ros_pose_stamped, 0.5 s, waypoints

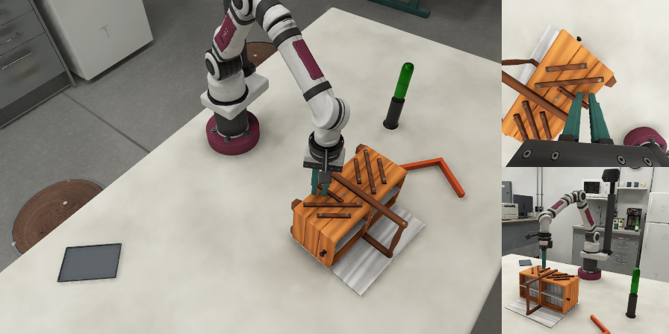R 397 -124 172, 0 0 -100, -89 -45 0, 12. Camera 645 -603 921, -44 45 -78, 77 64 -6
pose: {position: {x: 0.3968, y: -0.1236, z: 0.1722}, orientation: {x: 0.851, y: -0.526, z: 0.001, w: 0.001}}
gripper: {position: 0.0121}

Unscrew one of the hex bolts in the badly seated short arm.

pose: {position: {x: 0.3960, y: -0.1244, z: 0.1721}, orientation: {x: 0.565, y: -0.825, z: 0.002, w: 0.001}}
